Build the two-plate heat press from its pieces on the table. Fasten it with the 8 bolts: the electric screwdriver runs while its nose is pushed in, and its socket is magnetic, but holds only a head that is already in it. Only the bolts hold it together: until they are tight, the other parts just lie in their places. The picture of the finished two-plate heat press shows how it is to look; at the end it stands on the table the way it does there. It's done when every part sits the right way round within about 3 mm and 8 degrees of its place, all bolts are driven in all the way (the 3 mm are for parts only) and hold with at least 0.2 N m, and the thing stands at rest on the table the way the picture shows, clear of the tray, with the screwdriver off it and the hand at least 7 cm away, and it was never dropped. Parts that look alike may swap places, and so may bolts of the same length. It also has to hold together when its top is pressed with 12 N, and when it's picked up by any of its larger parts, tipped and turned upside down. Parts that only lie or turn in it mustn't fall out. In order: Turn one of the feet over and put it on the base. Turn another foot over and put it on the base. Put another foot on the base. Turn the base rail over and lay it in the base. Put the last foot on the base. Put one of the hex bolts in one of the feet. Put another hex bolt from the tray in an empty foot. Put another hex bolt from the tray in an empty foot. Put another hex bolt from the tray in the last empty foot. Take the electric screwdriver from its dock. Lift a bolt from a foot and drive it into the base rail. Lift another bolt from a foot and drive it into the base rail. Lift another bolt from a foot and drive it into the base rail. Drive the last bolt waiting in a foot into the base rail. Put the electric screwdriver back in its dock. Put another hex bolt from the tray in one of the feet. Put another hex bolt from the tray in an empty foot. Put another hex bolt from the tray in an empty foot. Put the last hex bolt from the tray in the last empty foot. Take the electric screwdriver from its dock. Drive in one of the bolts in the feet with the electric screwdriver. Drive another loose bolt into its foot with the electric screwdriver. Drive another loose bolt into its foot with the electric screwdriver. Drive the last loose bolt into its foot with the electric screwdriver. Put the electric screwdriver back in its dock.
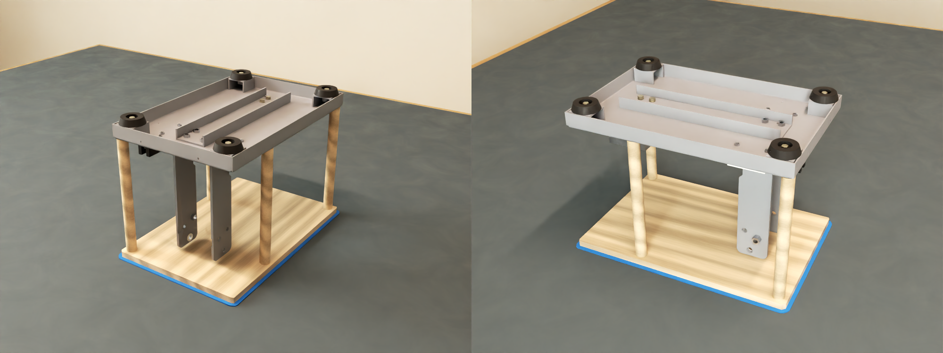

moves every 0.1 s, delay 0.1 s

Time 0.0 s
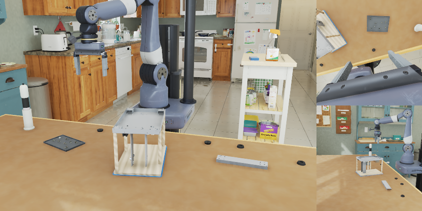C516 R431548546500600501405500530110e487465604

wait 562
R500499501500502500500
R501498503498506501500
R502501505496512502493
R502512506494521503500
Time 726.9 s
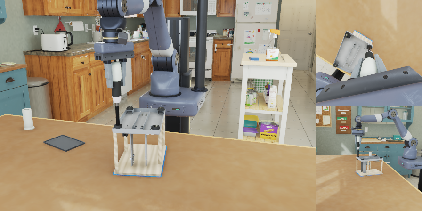C516 R468541469500600500421500439034e491468549

R512490500500532500500
R513493500500532500500
R513495500500532500500
R512495501500532500500
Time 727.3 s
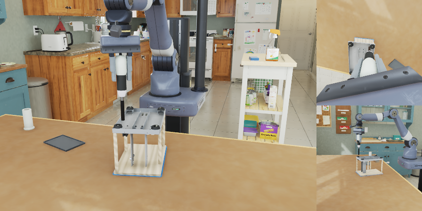C516 R473537468500600500401500488034e494467550

R512495501500532500500
R512496501499533500500
R512497501499533499500
R512496500500532499500
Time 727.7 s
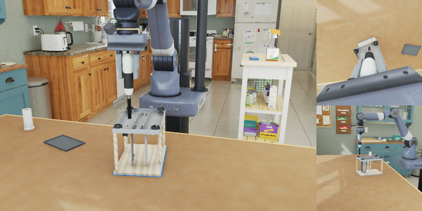C516 R478536468499600499405499530034e496466551

R512496500500533500500
R512497500500533500500
R512497501500533500500
R512497501500533500500
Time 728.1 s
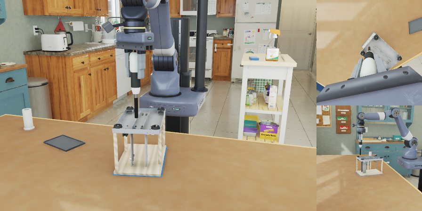C516 R483535467499600500431500572034e498466551

R513496501500533500500
R514496501500533500500
R514496500500533500500
R514497500499531500500
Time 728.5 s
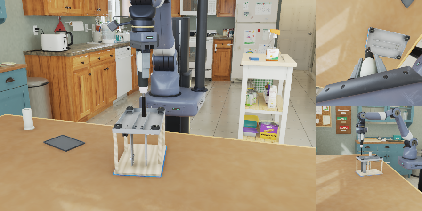C516 R490534467499600501480499598034e501466551

R513498500499527500500
R511499501500521500500
R506499501500512499500
hold
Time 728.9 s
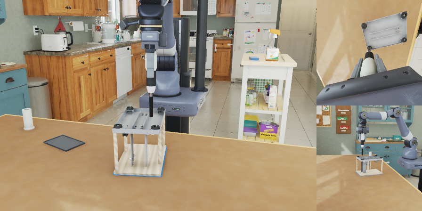C516 R495535467499600501510499600034e502466550

R500498502
hold
R500498501
hold
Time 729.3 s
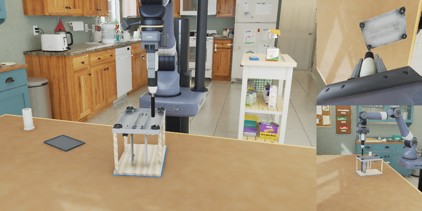C516 R495535467499600500511500599034e502466551

hold
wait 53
R499501501500500498500
R498506500500500493500
R497511500500500489500
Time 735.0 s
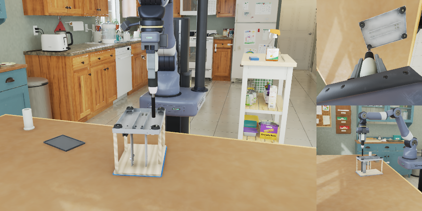C516 R495536466504600500511499599034e501466550

R497513500500500490500
R498511500500500493500
R499506501
R499503502
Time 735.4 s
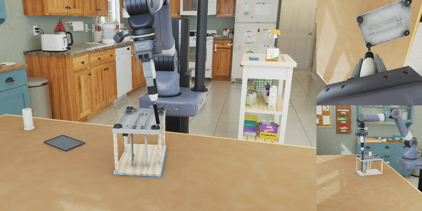C516 R494541466515599501511498599034e498468548

hold
R499500501
R498500501
R496500502
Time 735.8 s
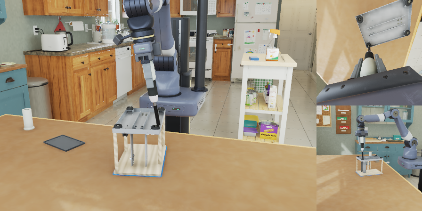C516 R494542466515599500511498599034e498468548

R495500502
R495500502
R495501501
R495501501500497501500
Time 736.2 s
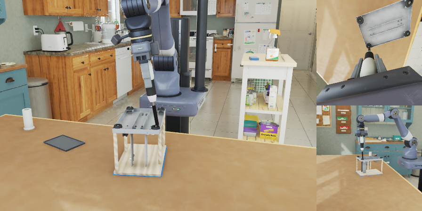C516 R492541466516599500511498599034e497468548

R495502501498488500500
R495500502496476499500
R495501501494462499500
R496501501492453500500
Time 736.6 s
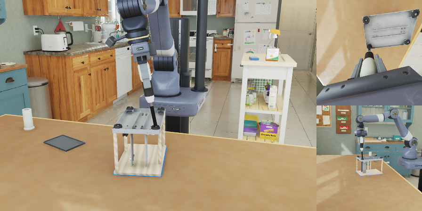C516 R491542466518598500477504597034e496469548

R499501501491450501500
R501500501491450503500
R503500501491450505500
R506500501492450507500
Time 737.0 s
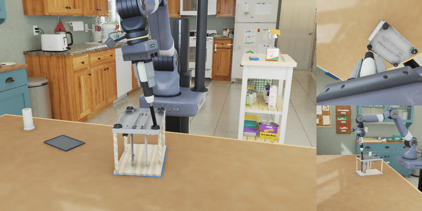C516 R491542466517599500417514554034e496469548

R509500501493449509500
R511500500495449510500
R511500501497449510500
R509500501498450509500
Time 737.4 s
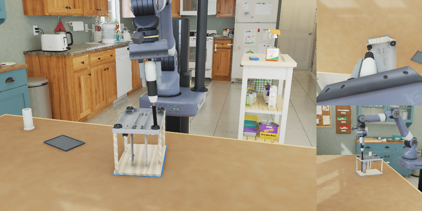C516 R496542466505600500402505480034e501467549

R505501501498451505500
R501501501499460502500
R499501501500479501500
hold
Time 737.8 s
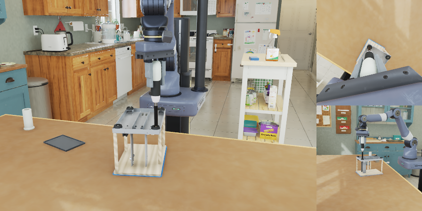C516 R497542466501600500427501431034e503467549

hold
hold
hold
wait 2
R501501501500502503500
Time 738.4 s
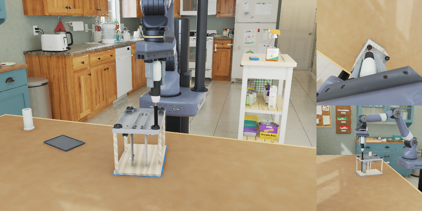C516 R497542466501600500428501431034e503467549

R508501501499506509500
R514501501498513514500
R515501501497523514500
R511502501495533510500
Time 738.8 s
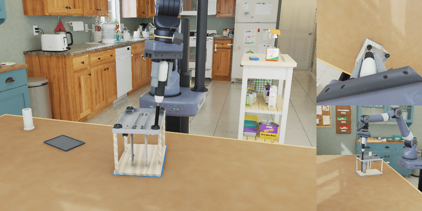C516 R502542466485599500417487445034e509467549

R505502501492543505500
R501501501490549502500
R499500501489551500500
R496500501492539498500
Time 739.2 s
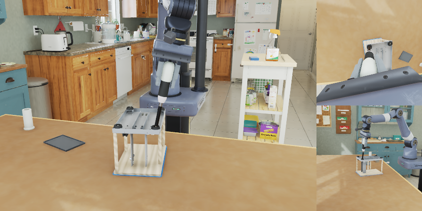C516 R504542466480598500403480512034e511467549

R491498501499502493500
R486498501504468489500
R483498501504453488500
R486499501503452490500
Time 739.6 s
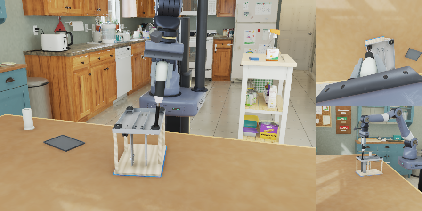C516 R499542466495600499401495484034e505467549

R492499500502451495500
R498499501500456499500
R500499501499474500500
R500499501499491500500
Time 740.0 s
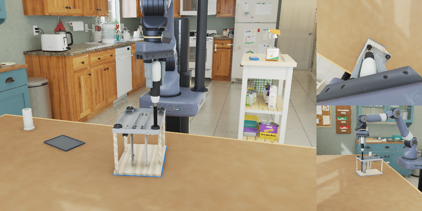C516 R497542466500600500427500432034e503467549

hold
hold
hold
hold
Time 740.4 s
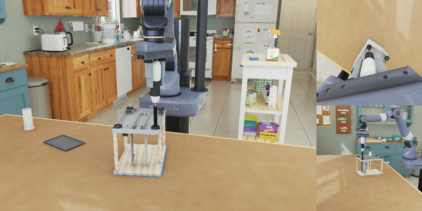C516 R497542466500600500428501431034e503467549

hold
hold
hold
hold
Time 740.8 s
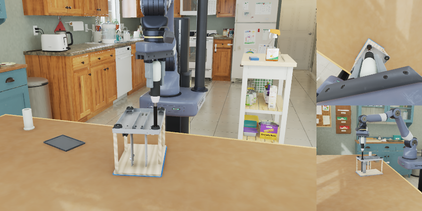C516 R497542466500600500428501431034e503467549

hold
hold
hold
hold
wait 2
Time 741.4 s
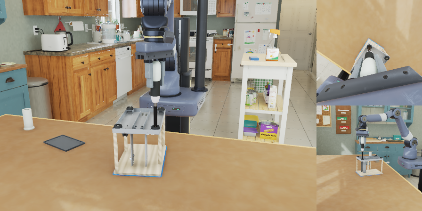C516 R497542466500600500428501431034e503467549

hold
hold
hold
hold
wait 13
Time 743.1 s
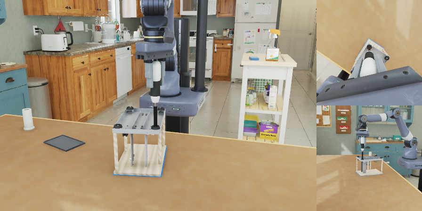C516 R497542466500600500428501431034e503467549

hold
hold
hold
hold
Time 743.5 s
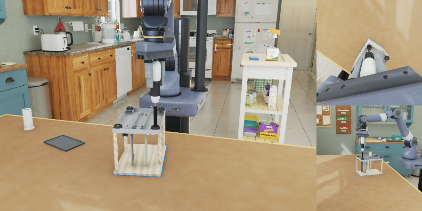C516 R497542466500600500428501431034e503467549

hold
hold
hold
hold
hold
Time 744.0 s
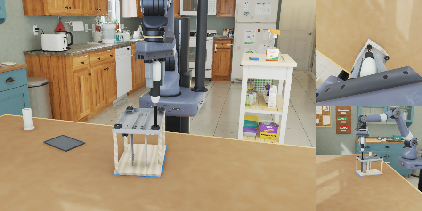C516 R497542466500600500428501431034e503467549

hold
hold
hold
hold
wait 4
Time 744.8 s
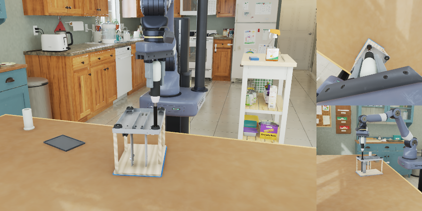C516 R497542466500600500428501431034e503467549

hold
hold
hold
hold
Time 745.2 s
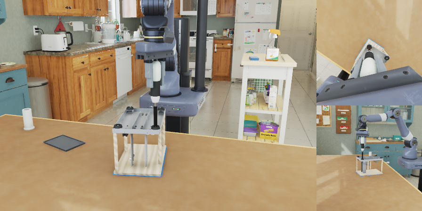C516 R497542466500600500428501431034e503467549

hold
hold
R500501501
R500502501
R500503501
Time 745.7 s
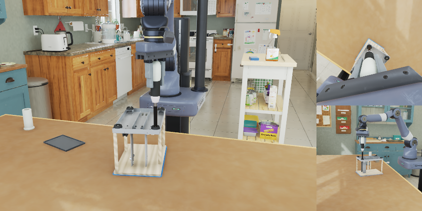C516 R497542466500600500428500431034e503467549

R500504501
R500505500
R500505500
R500505500
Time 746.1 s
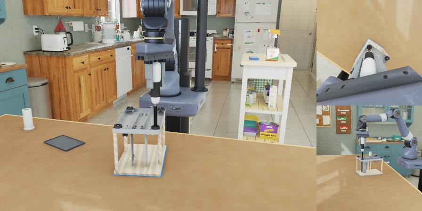C516 R497543466500600500428500431034e503467549

hold
hold
R499504500
hold
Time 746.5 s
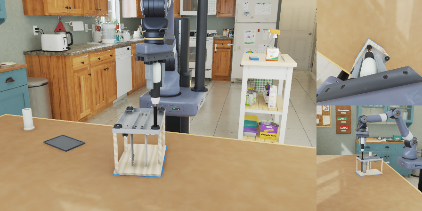C516 R497543466500600500428500431034e503467548

R500505501
hold
hold
hold
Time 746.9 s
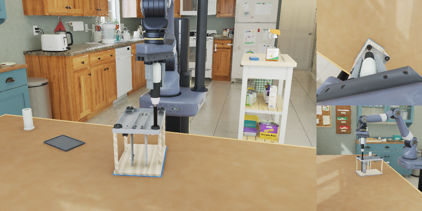C516 R497543466500600500428500431034e503467549

hold
R500505500
hold
hold
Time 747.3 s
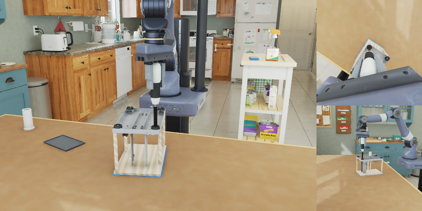C516 R497543466500600500428500431034e503467549

hold
hold
hold
hold
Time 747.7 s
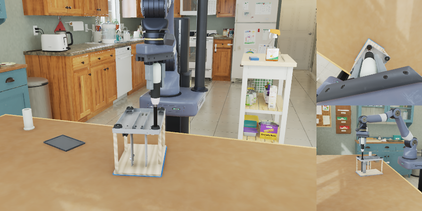C516 R497543466500600500428500431034e503467549

hold
hold
hold
hold
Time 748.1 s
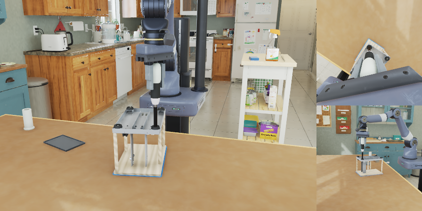C516 R497543466500600500428500431034e503467548

hold
hold
R500505501
hold
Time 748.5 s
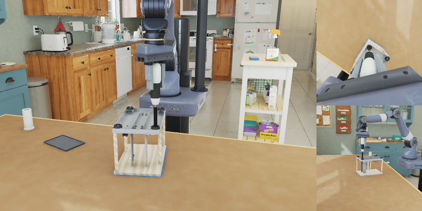C516 R497544466500600500428500431034e503467549

hold
hold
hold
R500505500
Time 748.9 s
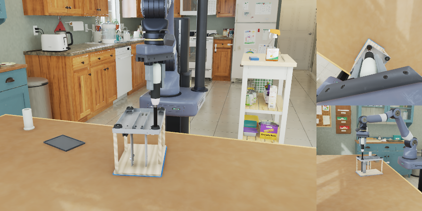C516 R497544466500600500428500431034e503467549

hold
hold
hold
hold
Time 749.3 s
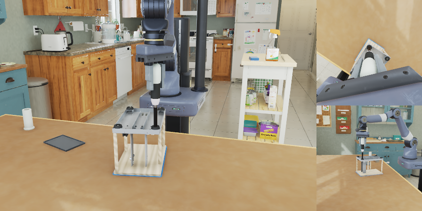C516 R497544466500600500428500431034e503467548

hold
hold
hold
hold
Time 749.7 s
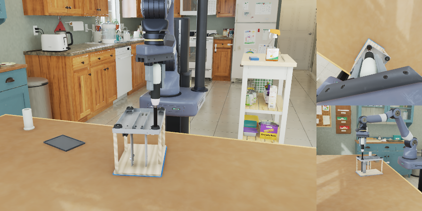C516 R497544466500600500428500431034e503467548

hold
hold
R500504501500501500500
hold
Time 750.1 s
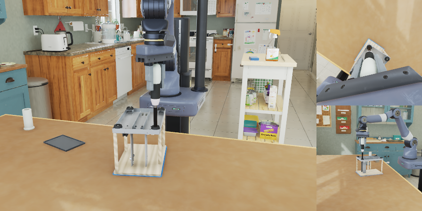C516 R497544466500600500428500431034e503467548

hold
hold
hold
hold
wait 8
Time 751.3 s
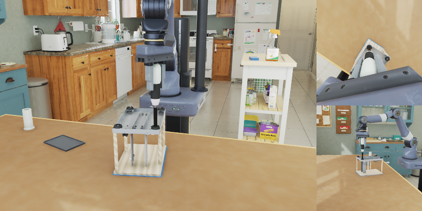C516 R497544466500600500428500431034e503467548

hold
hold
hold
hold
hold
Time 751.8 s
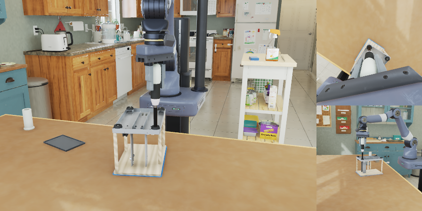C516 R497544466500600500428500431034e503467548

hold
hold
hold
hold
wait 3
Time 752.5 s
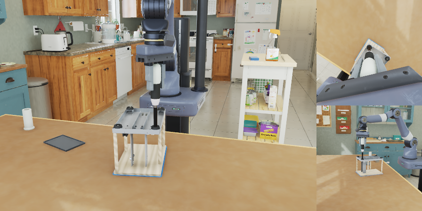C516 R497544466500600500428500431034e503467548

hold
hold
hold
hold
hold
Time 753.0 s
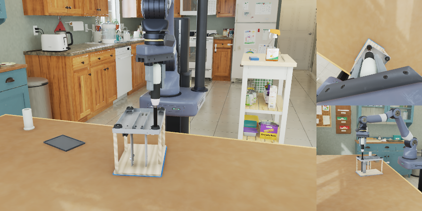C516 R497544466500600500428500431034e503467548

hold
hold
hold
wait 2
R499495501500503500500
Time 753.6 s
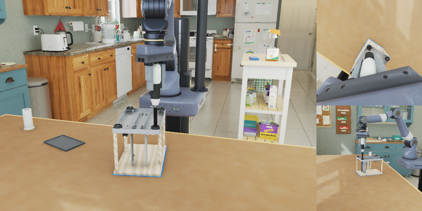C516 R497544466500600500428500431034e503467548

R499485501500507500500
R500480507500517500500
R501476515499527500500
R501482522499533500500
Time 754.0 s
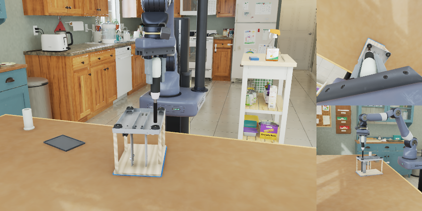C516 R498536470500600499410499456034e503464552

R501490525500534500500
R501495526500534499500
R501496527500534499500
R500496526500533500500
